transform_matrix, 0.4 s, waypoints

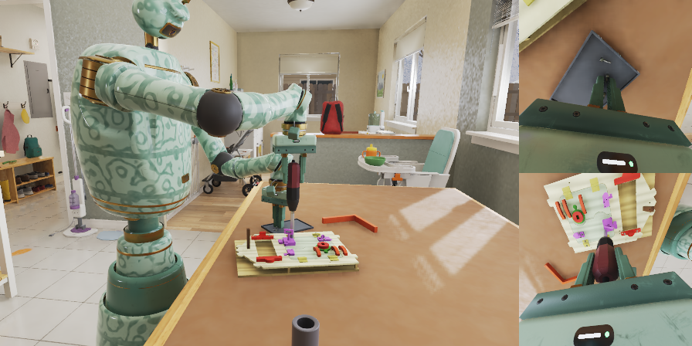R 491 -76 205, 0 1 -100, -96 -26 0, 34. L 439 80 15, 0 0 -100, -90 44 0, 8. Base. Camera 536 -992 410, -15 97 -20, 99 15 0
right matrix: 0.265 -0.964 0.002 0.491 -0.964 -0.265 0.005 -0.076 -0.005 -0.004 -1.000 0.205; gripper: 0.034
left matrix: -0.436 -0.900 0.001 0.439 -0.900 0.436 -0.004 0.080 0.003 -0.002 -1.000 0.015; gripper: 0.008
base: 0.000 0.000 0.000

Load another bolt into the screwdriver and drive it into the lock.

right matrix: 0.264 -0.965 -0.001 0.491 -0.965 -0.264 0.008 -0.076 -0.008 -0.002 -1.000 0.201; gripper: 0.024
left matrix: -0.436 -0.900 0.000 0.439 -0.900 0.436 -0.005 0.080 0.004 -0.002 -1.000 0.015; gripper: 0.000
